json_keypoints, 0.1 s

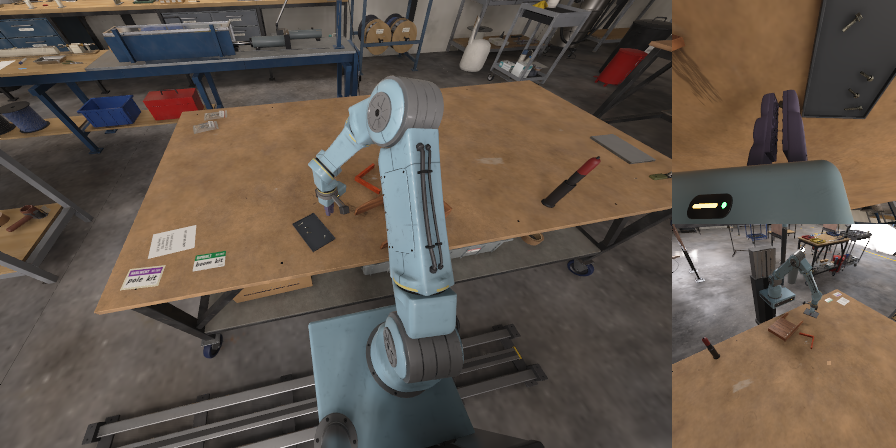R 536 91 58, -4 -3 -100, -62 78 0, 6. Base. Camera 13 170 675, 60 -12 -79, -20 -98 0
{"arm": {"points": [541.0, 94.9, 178.1, 544.2, 81.1, 58.2, 528.0, 101.4, 58.3]}, "base": [0.0, 0.0, 0.000]}

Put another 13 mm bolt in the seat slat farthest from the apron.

{"arm": {"points": [542.6, 48.1, 185.6, 528.6, 32.0, 67.1, 520.7, 50.9, 67.2]}}
